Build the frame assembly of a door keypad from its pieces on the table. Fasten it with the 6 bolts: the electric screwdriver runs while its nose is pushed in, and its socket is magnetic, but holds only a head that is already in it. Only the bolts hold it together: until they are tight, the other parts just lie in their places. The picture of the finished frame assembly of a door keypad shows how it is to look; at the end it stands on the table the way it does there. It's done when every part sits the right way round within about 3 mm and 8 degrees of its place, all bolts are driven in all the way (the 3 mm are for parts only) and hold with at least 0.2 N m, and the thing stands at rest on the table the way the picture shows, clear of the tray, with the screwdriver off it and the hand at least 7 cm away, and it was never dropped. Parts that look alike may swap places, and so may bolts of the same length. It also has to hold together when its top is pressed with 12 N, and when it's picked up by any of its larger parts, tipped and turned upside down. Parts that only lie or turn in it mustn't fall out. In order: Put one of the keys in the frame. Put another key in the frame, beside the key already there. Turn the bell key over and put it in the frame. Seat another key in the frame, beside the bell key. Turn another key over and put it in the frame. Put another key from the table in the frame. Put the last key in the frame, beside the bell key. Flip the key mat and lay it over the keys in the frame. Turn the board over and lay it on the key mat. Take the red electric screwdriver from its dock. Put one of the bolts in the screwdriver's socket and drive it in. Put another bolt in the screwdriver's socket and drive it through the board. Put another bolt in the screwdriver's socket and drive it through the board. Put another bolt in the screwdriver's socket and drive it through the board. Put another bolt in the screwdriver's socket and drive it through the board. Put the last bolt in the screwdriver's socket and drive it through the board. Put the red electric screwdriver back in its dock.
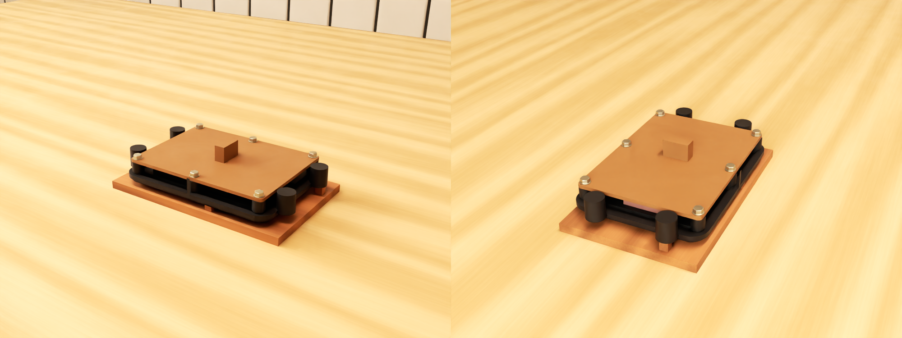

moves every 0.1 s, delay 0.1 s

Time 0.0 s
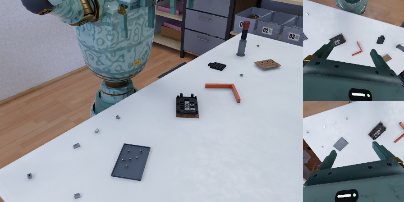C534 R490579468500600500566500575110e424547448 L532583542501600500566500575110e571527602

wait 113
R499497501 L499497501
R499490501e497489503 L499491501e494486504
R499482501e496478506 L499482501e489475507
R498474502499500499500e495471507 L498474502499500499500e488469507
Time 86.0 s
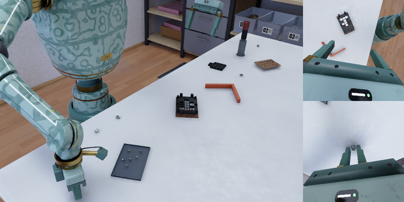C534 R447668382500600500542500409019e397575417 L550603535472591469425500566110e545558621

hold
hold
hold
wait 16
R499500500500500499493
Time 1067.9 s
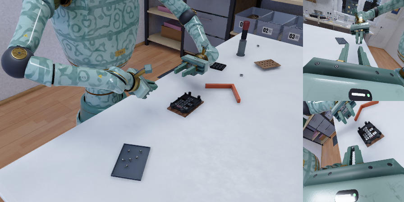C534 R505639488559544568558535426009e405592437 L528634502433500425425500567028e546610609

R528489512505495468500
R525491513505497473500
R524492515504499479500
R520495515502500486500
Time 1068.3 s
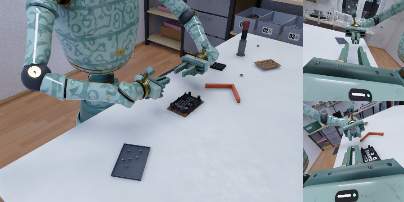C534 R517634492565511575574510434009e411610448 L528634502433500425425500567028e546610609

R515497514501500492500
R510499510
R506499506
R503500503
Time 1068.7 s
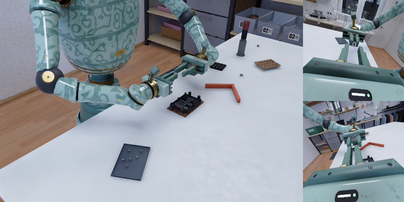C534 R524633498566500575575500434009e417615455 L528634502433500425425500567028e546610609

hold
hold
hold
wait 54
L499500500500500500492
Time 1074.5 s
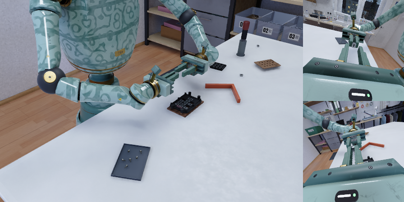C534 R524633498566500575575501434009e418615455 L528634502433500425425500567028e546610609

L498499499
L496498497
L495497495500499500500
L494497494
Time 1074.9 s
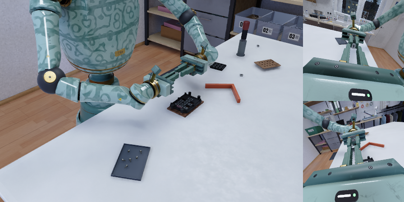C534 R524633498566500575575501434009e418615455 L527634501433500425425500567020e546610608

L495498495
L496499497
hold
hold
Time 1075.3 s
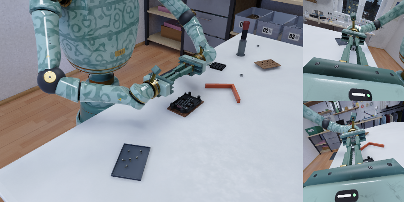C534 R524633498566500575575501434009e418615455 L525633499434500425425500566020e545611607

L500499500
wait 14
L500500501
hold
hold
hold
hold
hold
L499500500500500500496
hold
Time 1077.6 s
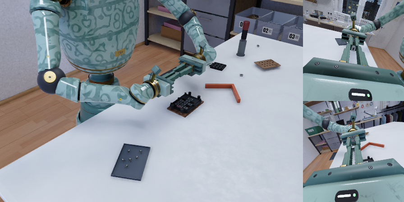C534 R524633498566500575575501434009e418615455 L525633499434500425425500566020e545611607

hold
hold
L500499501500500500491
hold
hold
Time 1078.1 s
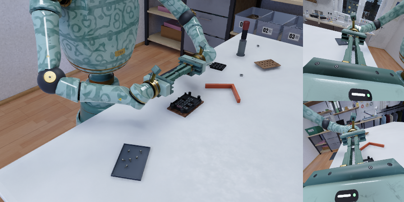C534 R524633498566500575575501434009e418615455 L525633499434500425425500566012e545611607

hold
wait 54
R499499500500500500509
hold
hold
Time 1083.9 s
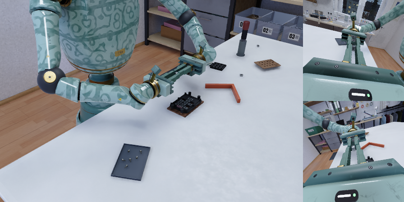C534 R524633498566500575575501434018e418615455 L525633499434500425425500566012e545611608

hold
R499500499
R495501496499500500500
R489504493498500501500 L502499502
R481510493497500503500 L503500504501500500500
R475518497495500506500 L504501505503500498500
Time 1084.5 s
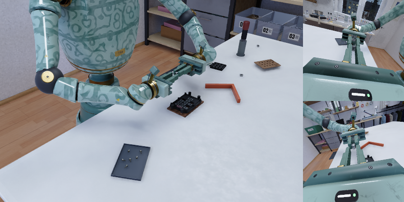C534 R522634496566502575575500434018e416615454 L525633499434500425425500566012e545611608

R471526503492500508500 L505503504507500494500
R472528507491500509500 L506505504512500489500
R477524508492500508500 L505507504518501484500
R485516507494500506500 L505509504522501481500e529460498
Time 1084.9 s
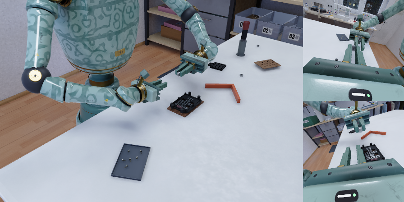C534 R511643497566516574575501433018e407612451 L527634501435513425425500566011e549606610

R492508505 L506510503524500479500
R499503503 L507511503525500478500
R504501505500500501500 L507510503525500478500
R508500509 L506510502526500478500
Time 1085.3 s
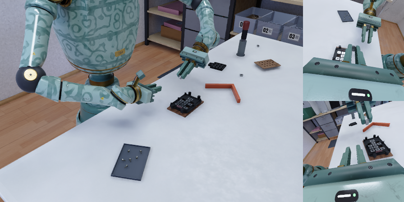C534 R507648499565524573574502433018e404611450 L529638502442550435425500566011e561589606

R512501514 L506511502526500477500
R514502517 L507511502526500477500
R516502518 L507511503526500477500
R516502520 L506510503525500479500
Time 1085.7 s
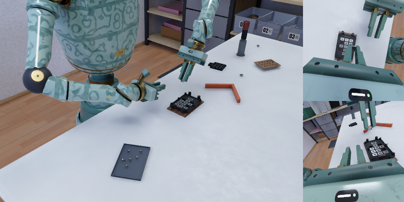C534 R511649504564524573574502433018e409613451 L532643503465585460425500567011e566574590

R516503520 L505508502522500481500
R516502518 L503506501517500485500
R514501516 L501504501512500490500
R511501513 L499502502507500494500
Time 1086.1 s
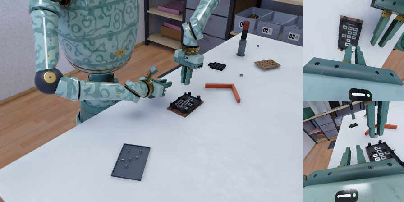C534 R518650512564524573574502433018e417616455 L535647504492599491425500567011e563566570

R507501510
R504500506
L499500500
R500500500
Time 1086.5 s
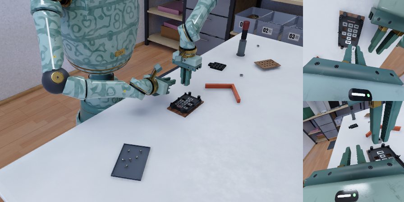C534 R523650517564524573574502433018e421617457 L535648505500600500425500567011e561564566

hold
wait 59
R499499499
R496499496
R491498490e492494492
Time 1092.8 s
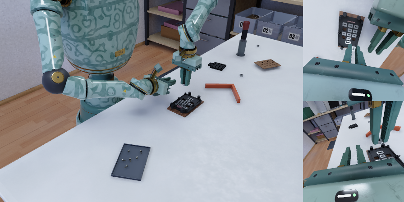C534 R523650517564524573574502433018e421617457 L535648505500600500425500567011e561565566

R483496482
R478494475499500500500 L500500500500499500500
R473494468496499503500 L500500500500498500500
R470493464492499506500 L500500501500495500500
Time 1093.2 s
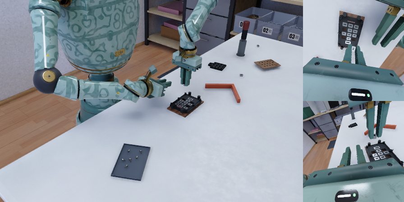C534 R517649511565524572574502433018e414613452 L535648505500600500425500566011e561565566

R471491459488500510500 L500501501499489500500
R473490457484499514500 L500502501498483500500
R474488456480499517500 L501503501497476501500
R475487455478499519500 L502504501497470501500
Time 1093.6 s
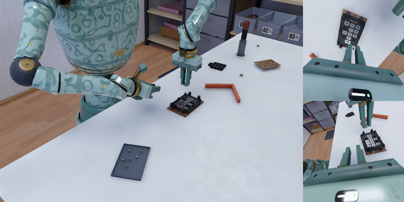C534 R504646493559545567574501433018e406597439 L535648505500600499416500554011e561566567

R475488455478499520500 L501505501496468502500
R476490456478500519500 L501505501496467502500
R479490462480500517500 L501505501496467502500
R483491470484499514500 L501504501497467503500
